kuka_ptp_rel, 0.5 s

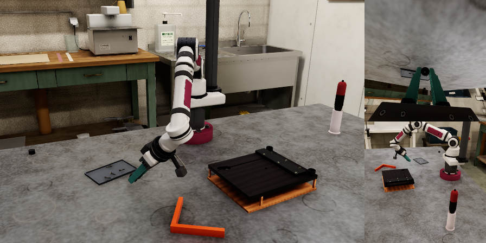R joints 28 63 73 -62 84 115, 307 -326 38, -54 -37 -75, 56 -83 0, 21. Camera 1182 -538 537, -87 36 -34, 38 92 0

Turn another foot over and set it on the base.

PTP_REL {A1 0.58, A2 -20.31, A3 26.76, A4 27.31, A5 -34.41, A6 -17.54}
GRIP(10.2)
